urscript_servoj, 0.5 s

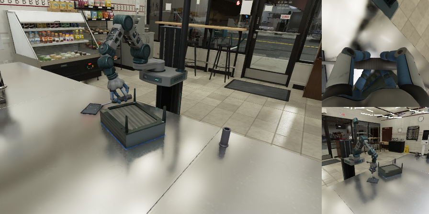R joints 10 -14 36 110 -18 51 -66, 507 61 828, -33 17 -93, 17 98 12, 42, tips 0 -31 156, 31 0 155, 0 30 155, -30 0 155. Torso joints 584. Base. Camera 1423 970 1358, -76 -50 -41, -57 82 5
servoj([0.1782, -0.2376, 0.6303, 1.9191, -0.3156, 0.8953, -1.1489])
rq_move(188)
set_thumb([0.000, -0.031, 0.156])
set_index([0.031, 0.000, 0.155])
set_middle([0.000, 0.030, 0.155])
set_ring([-0.030, 0.000, 0.155])
set_torso([0.584])
set_base([0.000, 0.000, 0.0000])

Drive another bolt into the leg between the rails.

servoj([0.1843, -0.2273, 0.6681, 1.8806, -0.3121, 0.8978, -1.1586])
rq_move(211)
set_thumb([0.000, -0.011, 0.147])
set_index([-0.001, 0.001, 0.138])
set_middle([0.003, -0.004, 0.135])
set_ring([0.003, 0.000, 0.136])
set_base([0.000, 0.000, -0.0003])
